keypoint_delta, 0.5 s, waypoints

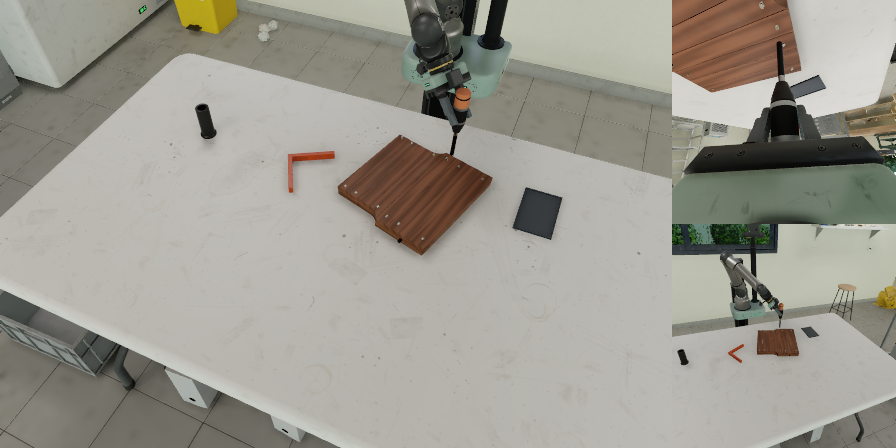R 282 898 1075, 38 75 -55, 82 0 57, 36. Base. Camera 1849, -2 77 63, 100 3 0

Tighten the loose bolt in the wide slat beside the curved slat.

R492505508509500505493499494 B500500500
